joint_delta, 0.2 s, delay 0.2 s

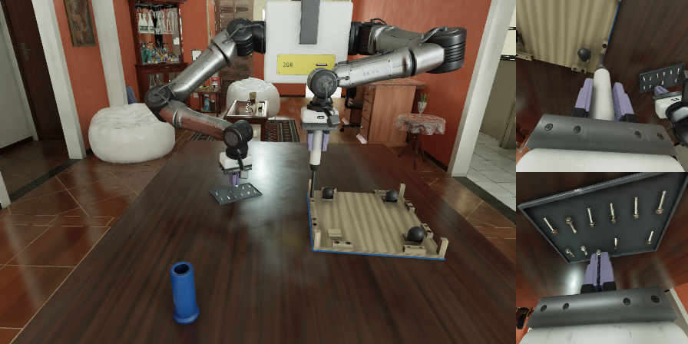R joints 34 49 -69 115 -124 94 34, 338 -248 31, -20 -10 -98, 46 -89 0, 2. L joints 87 17 -104 106 83 -76 -90, 437 -1 190, 0 -1 -100, 0 -100 1, 30. Torso joints 375. Base. Camera 1295 -159 466, -92 -1 -39, -1 100 1

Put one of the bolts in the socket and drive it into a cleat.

R506506505514511512505499 L497500498499497502500472 B500500500
